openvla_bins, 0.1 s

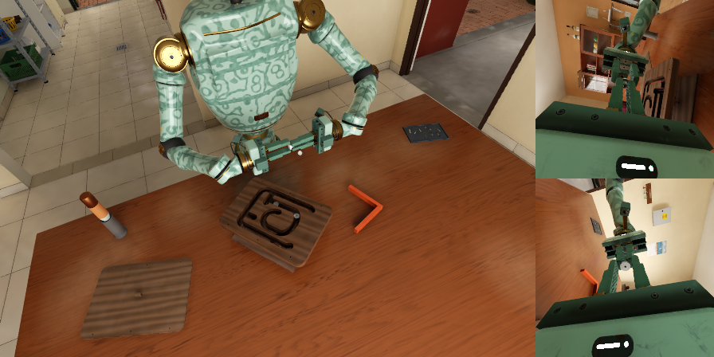R 57 -100 908, 92 -34 16, -11 -65 -75, 25. L 84 -105 910, -92 35 -16, 12 65 75, 8. Base. Camera 840, -11 -65 -75

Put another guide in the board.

128 128 128 128 128 128 31 128 128 128 128 128 128 13 128 128 128
